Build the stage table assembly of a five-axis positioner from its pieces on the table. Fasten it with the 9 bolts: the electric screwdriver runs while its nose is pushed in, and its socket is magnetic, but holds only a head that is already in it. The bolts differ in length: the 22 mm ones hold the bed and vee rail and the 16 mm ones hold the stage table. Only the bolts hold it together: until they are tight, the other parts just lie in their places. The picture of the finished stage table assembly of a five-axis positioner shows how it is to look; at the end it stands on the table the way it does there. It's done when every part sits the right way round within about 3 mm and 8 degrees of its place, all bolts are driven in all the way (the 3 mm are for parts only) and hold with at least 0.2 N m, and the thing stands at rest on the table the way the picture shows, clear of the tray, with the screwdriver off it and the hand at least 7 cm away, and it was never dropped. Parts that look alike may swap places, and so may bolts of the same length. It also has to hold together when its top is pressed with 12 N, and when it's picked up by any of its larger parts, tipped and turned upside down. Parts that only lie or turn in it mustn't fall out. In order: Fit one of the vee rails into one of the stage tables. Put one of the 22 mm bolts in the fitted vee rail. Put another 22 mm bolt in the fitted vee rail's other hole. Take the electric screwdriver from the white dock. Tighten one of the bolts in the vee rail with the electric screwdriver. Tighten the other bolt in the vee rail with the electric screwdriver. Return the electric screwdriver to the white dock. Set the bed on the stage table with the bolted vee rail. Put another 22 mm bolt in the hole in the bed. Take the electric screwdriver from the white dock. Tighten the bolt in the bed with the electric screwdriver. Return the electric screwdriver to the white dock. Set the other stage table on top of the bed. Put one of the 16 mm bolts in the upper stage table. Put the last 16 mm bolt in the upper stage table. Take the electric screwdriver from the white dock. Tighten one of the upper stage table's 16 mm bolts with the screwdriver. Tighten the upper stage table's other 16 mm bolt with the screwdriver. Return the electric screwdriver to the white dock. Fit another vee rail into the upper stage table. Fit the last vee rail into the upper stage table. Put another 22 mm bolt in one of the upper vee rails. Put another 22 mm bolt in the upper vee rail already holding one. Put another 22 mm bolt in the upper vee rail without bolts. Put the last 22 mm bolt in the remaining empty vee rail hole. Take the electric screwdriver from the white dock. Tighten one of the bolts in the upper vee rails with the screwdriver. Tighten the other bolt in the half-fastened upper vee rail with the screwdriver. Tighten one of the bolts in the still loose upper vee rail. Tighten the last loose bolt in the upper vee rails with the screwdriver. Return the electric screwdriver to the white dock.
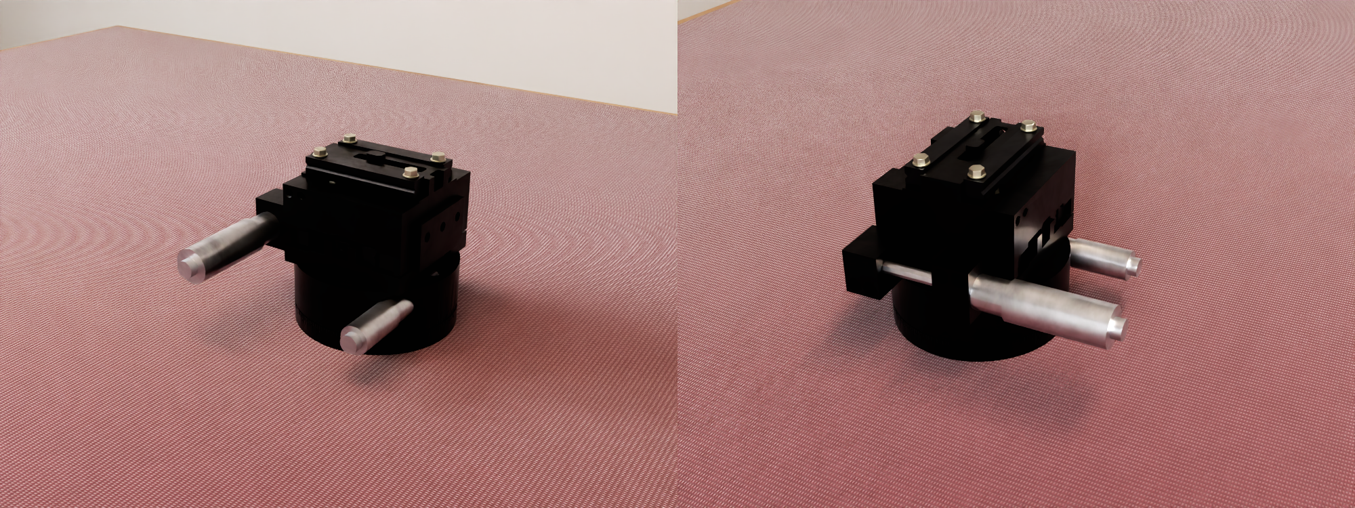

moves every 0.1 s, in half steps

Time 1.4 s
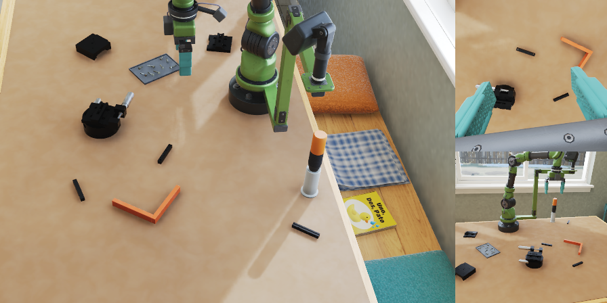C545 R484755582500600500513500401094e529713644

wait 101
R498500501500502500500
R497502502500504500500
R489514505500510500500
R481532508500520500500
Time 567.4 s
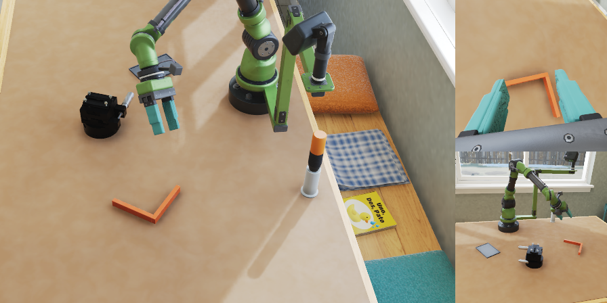C545 R475793558529573438450456426058e510718642

R595500470529472526500
R599504475531472528500
R599506479529472526500
R598508485529472526500
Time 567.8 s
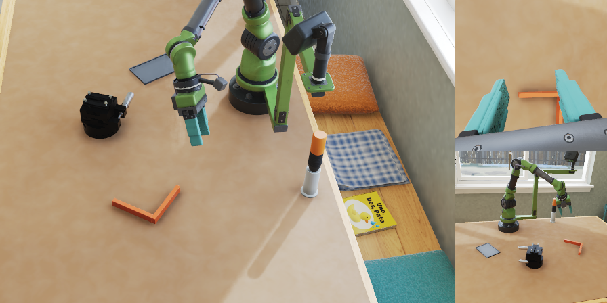C545 R497794552523589462476467409058e520716638

R596512489529474526505
R595516491529474526500
R594520497528474524500
R592524501527476523500
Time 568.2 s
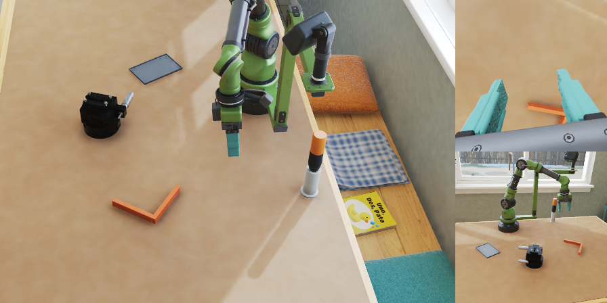C545 R520797551508599489502489401063e524717632

R583530505522478519497e506512462
R564534505516484513500e493514468
R548530507510492508500
R542520505e496506486
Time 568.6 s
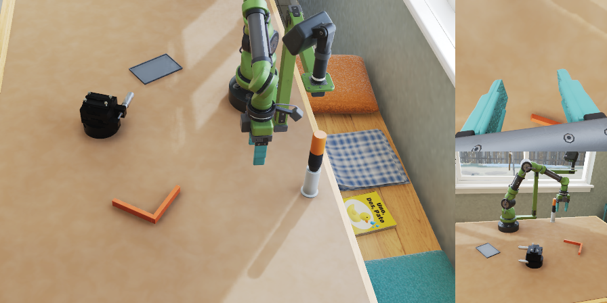C545 R533804552500600500512500401061e525719625

R537512504500498500500
R528508503
R523504502e497502495
hold
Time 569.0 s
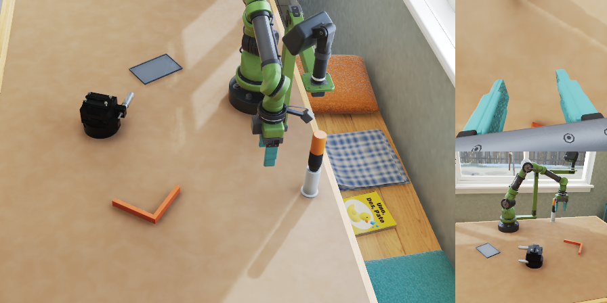C545 R539805552500600500513500401060e524720624

hold
hold
hold
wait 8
Re483504497
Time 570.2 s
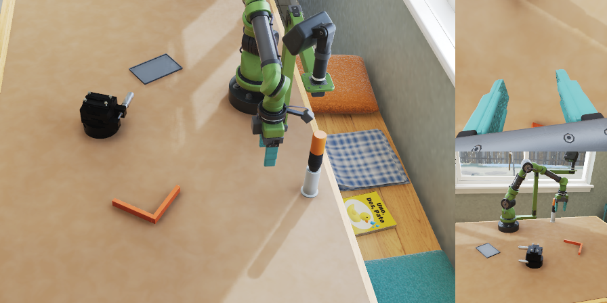C545 R539805552500600500513500401060e524720624

Re467510493
Re456516491
Re452520489
Re449522488
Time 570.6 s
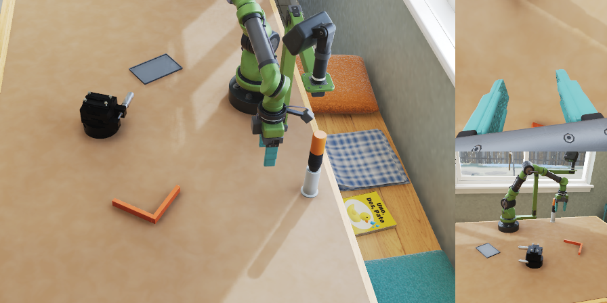C545 R539805552500600500513500401060e517722623

Re434532484
R498500501500500500500e438536483
Re447536482
Re448542480
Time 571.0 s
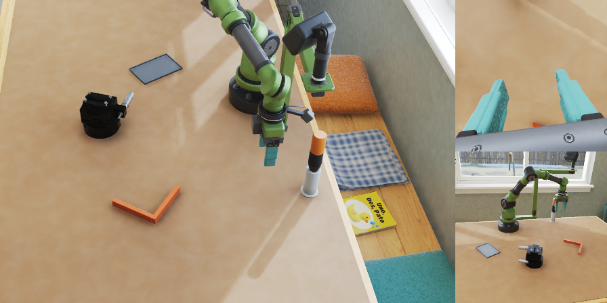C545 R539805552500600500513500401060e504729619

Re449546478
Re453550476
Re456554474
Re461558473
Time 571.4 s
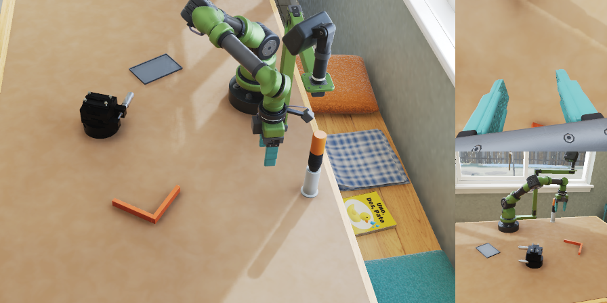C545 R539805552500600500513500401060e493740615

Re469554475
hold
R502500499
hold
R500500500
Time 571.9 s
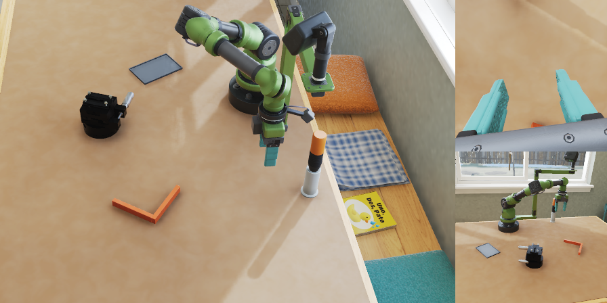C545 R539805552500600500513500401060e489747612

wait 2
R503500501
R510500501
R521502503
R539502505e514506481
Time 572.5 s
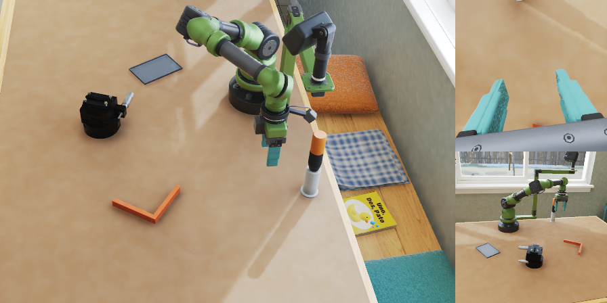C545 R541805552500600500513500401060e490747611

R555504507
R563504508
R564502510
R564502510e532504472
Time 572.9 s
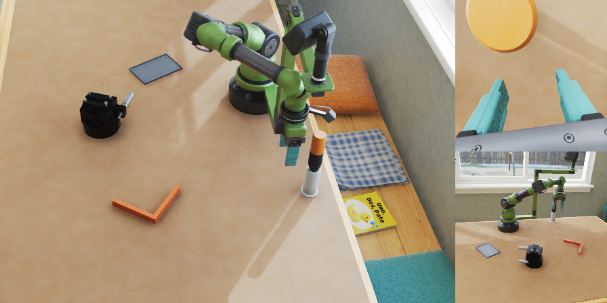C545 R554806554500600500513500401060e496747605

R562502509
R552502506
R544502504
R539502505
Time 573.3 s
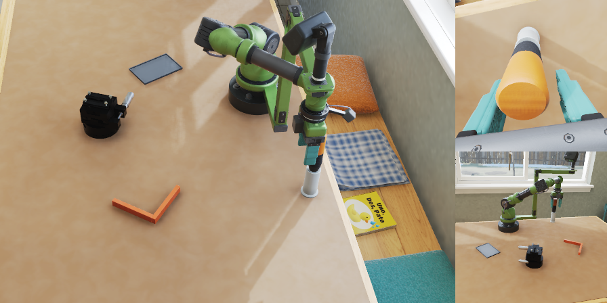C545 R566807556500600500513500401060e502747600

R533502507e519506485
R524502503
R516500502
hold
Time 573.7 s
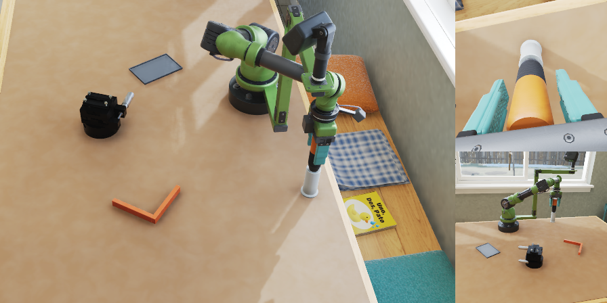C545 R571807557500600500513500401060e506748598

hold
hold
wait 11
R500502500
R500506500
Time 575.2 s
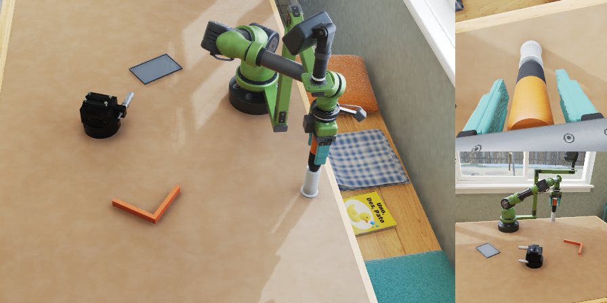C545 R572807557500600500513500401060e506748598

R500510500
R500512500
R500510500
R500508500
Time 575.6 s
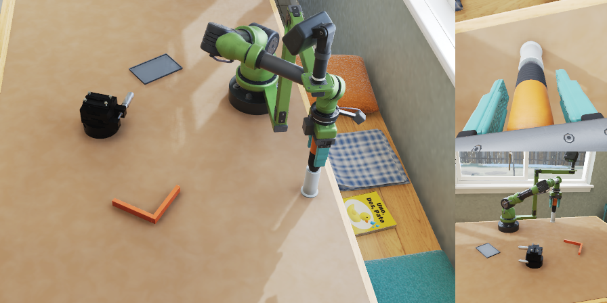C545 R572809557500600500513500401060e505749597

hold
R500502500
R500500500499500498460
R500500500499500498460
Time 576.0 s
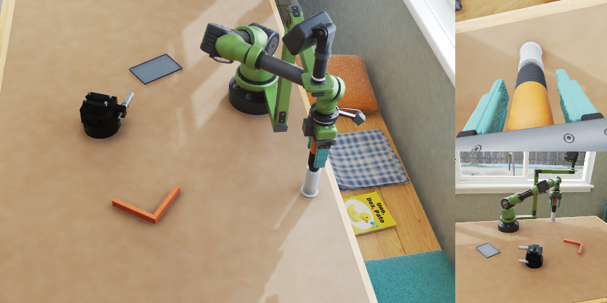C545 R572810556500600500513500401060e505749597

R500500500500500500460
R500500500500500500460
R500500500500500500460
R500500500500500500490
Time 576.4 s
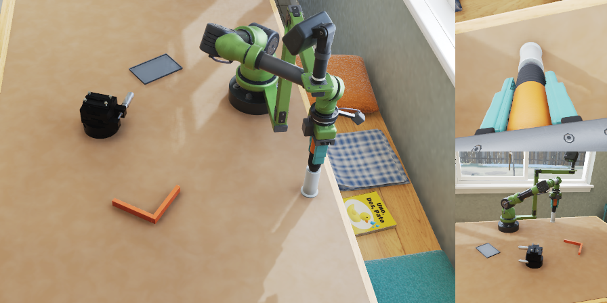C545 R572810557501600500513500401036e505749597

R500500500500500500490
R500500500500500500490
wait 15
R500498500
R500492500
R500486500501500502500
R500482500
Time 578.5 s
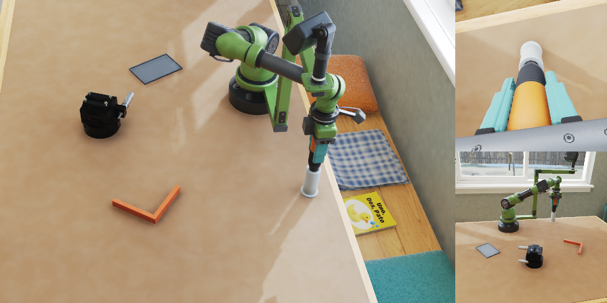C545 R572808557500600500513500401036e505749598

R497482499499500496500
R492482498501500487500
R487486499503500483500
R484488498503500483500e462522508
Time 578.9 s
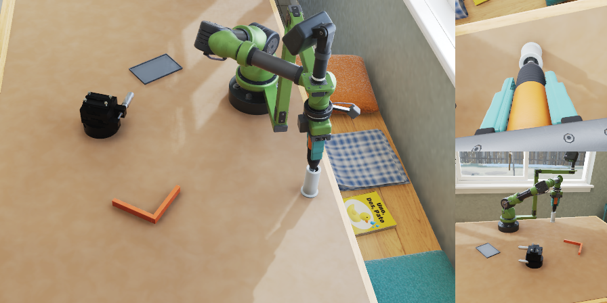C545 R570805556509600501513500401036e501749600

R483488499503500483500
R484486498502500484500
R486486497502500484500
R488486496501500487500
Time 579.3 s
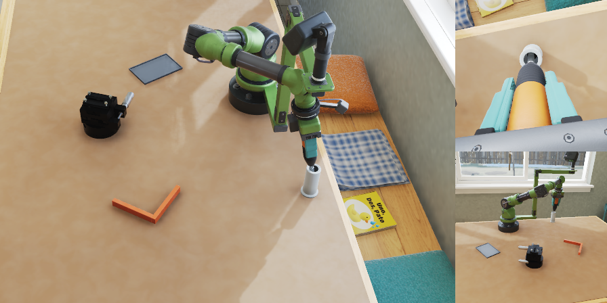C545 R566803556521598503513500401036e494754602

R488482496501500487500
R486478497502500489500
R484476498502500489500
R483472497502500489500
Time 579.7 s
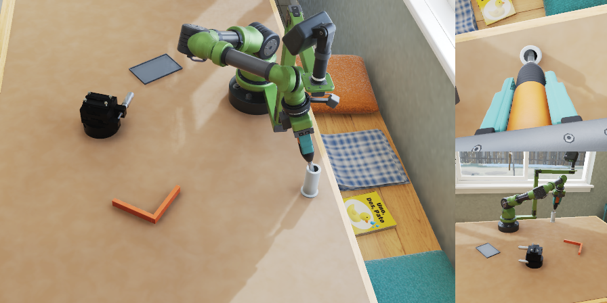C545 R563798555529596504513500401036e490755604

R483468497502500489500
R484464498501500490500e486504512
R486462500500500493500
R490462499501500494500
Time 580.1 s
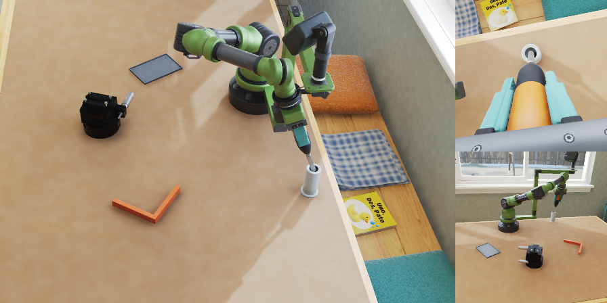C545 R560792555535594504513500401036e487755607

R493468500502500496500
R497482499
hold
hold
hold
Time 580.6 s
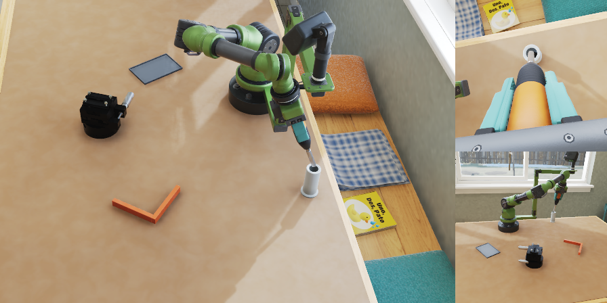C545 R559788555537593505513500401036e488754608

R500498500499500498500
hold
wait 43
R497498499
R490498499
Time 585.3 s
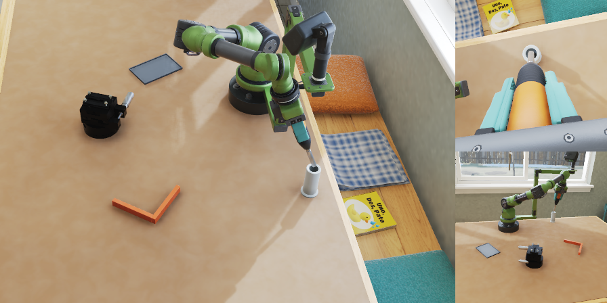C545 R559788555537593505513500401036e487754608

R476496497
R454496492
R437496489e480504521
R437498492
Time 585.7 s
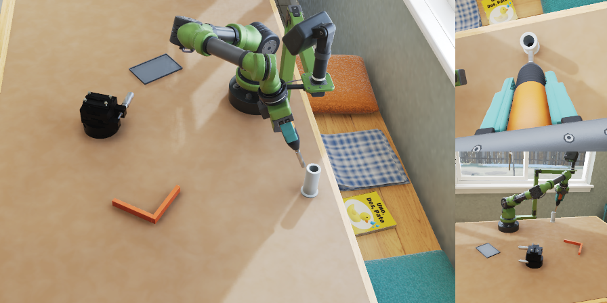C545 R550787553537593505513500401036e484754611

R447494492
R459482493
R461468492499500503500
R444456492498500504500e503474519
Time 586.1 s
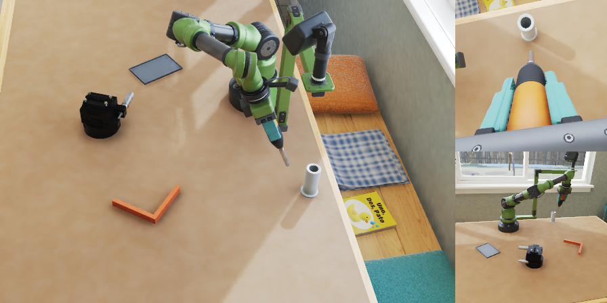C545 R540784552537593505513500401036e483751615

R425450492496502505500
R412452491494502506500
R406458493493500507500e503472527
R403466500494500509500
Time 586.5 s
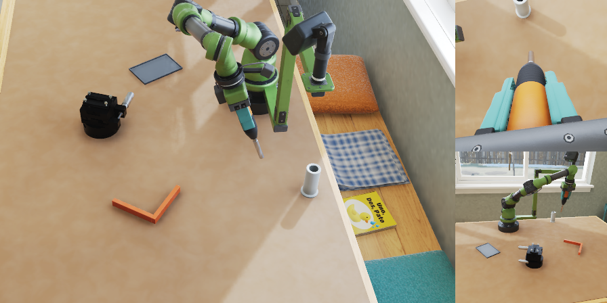C545 R522774550533594501513496401036e484745621

R402472505496500508500
R400478509496500508500e499484527
R399482515497500509500
R400486519497500509500
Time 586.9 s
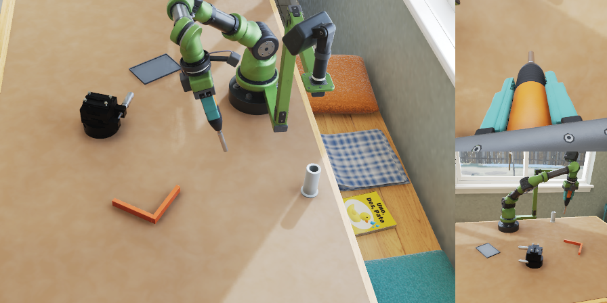C545 R501770552527596498513494401036e484741627

R402488522497500509500
R405488530497500509500e495492528
R407488538498500508500
R409490544498500508500
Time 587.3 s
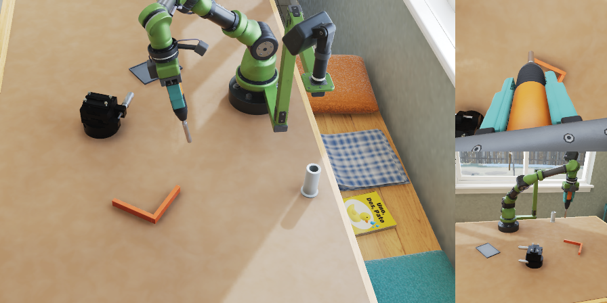C545 R480767559521598495514492401036e483739633

R410492548499502510500
R413494553499502510500
R418496557500500507500e491498533
R422498560500500507500
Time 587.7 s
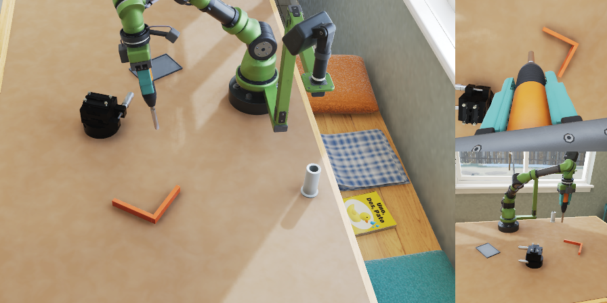C545 R461766570514599494513492401036e482737640

R425502564501500509500
R430504571501500509500
R436504577503500508500
R441506578503502508500e496500551
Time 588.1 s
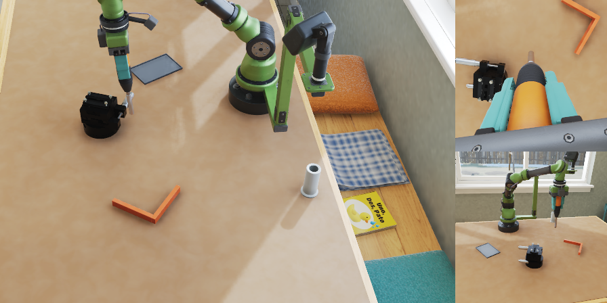C545 R445767586508600495514494401036e481736650

R445510580504502507500
R446516584504500507500
R449520585504500507500
R457524584503500505500e498508559
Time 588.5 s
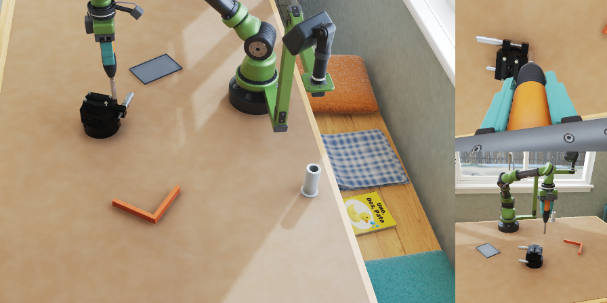C545 R435770602504600497513497401036e481737661

R467528577503500505500
R478532558503502505500
R488530537
R495522518
